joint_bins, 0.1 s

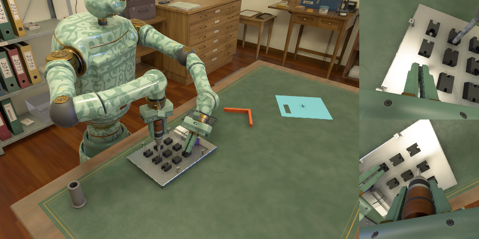R joints 98 48 -84 111 -130 116 60, 484 -211 153, 0 -1 -100, -57 -82 0, 38. L joints 92 -2 -105 49 -62 57 -85, 569 -135 48, -12 -67 -74, -98 17 0, 6. Torso joints 237. Base. Camera 930 -903 775, -38 73 -57, 89 45 -1

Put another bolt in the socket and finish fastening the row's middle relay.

127 128 128 128 128 127 128 64 128 128 128 128 128 128 128 18 128 128 128 128
